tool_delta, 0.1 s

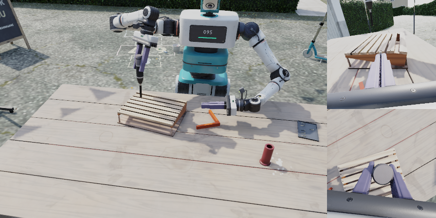R -120 562 1192, -25 93 -27, -69 3 73, 36. L 215 774 1179, -98 11 15, 15 0 99, 2. Base. Camera 875, 0 56 83, 100 0 0

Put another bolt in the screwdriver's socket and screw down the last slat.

R472463473508499484484 L499500500500500500499 B500500500
